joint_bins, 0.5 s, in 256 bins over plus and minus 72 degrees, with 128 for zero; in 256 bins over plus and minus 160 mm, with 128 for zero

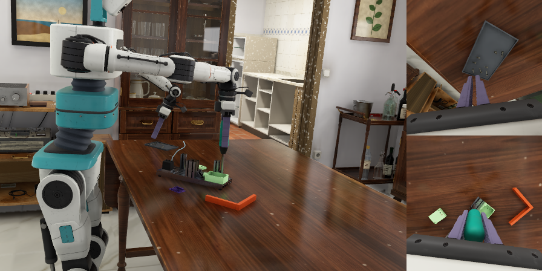R joints 85 -6 -93 50 -93 85 -125, 546 44 924, 1 0 -100, 0 -100 0, 37. L joints 62 81 -94 71 -90 79 -17, 263 631 804, -35 5 -93, -12 -99 0, 9. Torso joints 409. Base. Camera 320 -1539 1292, 9 97 -21, 99 -8 7

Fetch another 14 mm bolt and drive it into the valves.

128 128 128 127 128 128 128 1 123 122 127 120 130 122 126 19 128 128 128 128
